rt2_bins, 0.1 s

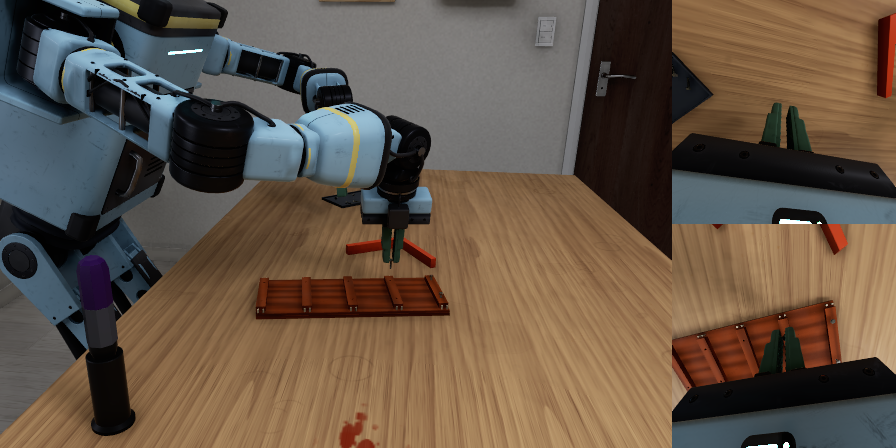R 568 -160 66, -4 20 -98, 99 17 0, 6. L 441 198 76, 11 -13 -99, -5 -99 12, 9. Base. Camera 581 -1079 431, -11 94 -32, 99 12 1

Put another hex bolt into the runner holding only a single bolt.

0 128 128 127 128 128 128 255 126 138 127 136 128 154 233 128 128 128
